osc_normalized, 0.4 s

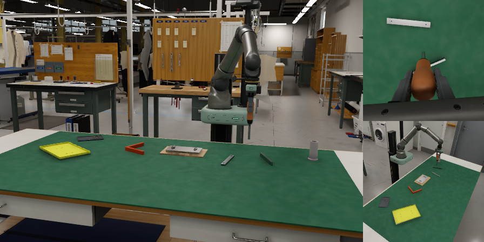R 560 222 254, 1 0 -100, -100 0 -1, 34. Base. Camera 2296 301 532, -95 -23 -20, -24 97 1

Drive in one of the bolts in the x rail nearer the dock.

[-0.110, -0.497, -0.137, 0.000, 0.000, 0.000, 0.99, 0.000, 0.000, 0.000]
